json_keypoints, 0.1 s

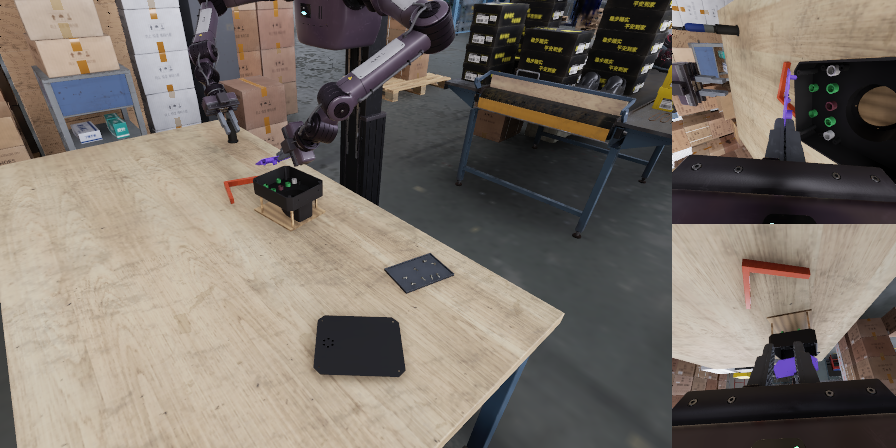R 452 -34 950, 1 70 -71, -100 1 0, 24. L 429 238 944, 11 -80 -59, 5 60 -80, 0. Base. Camera 958 1143 1394, -53 -64 -55, -78 63 1
{"right": {"points": [451.8, -118.8, 1035.6, 474.3, -34.6, 950.3, 430.7, -34.2, 950.4]}, "left": {"points": [415.9, 334.0, 1015.6, 430.0, 244.5, 936.2, 428.8, 232.3, 952.3]}, "base": [0.0, 0.0, 0.000]}

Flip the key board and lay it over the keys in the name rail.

{"right": {"points": [451.6, -119.0, 1035.7, 474.0, -34.7, 950.4, 430.4, -34.3, 950.4]}, "left": {"points": [413.7, 341.9, 1002.3, 427.4, 252.1, 923.2, 428.8, 240.4, 939.3]}}
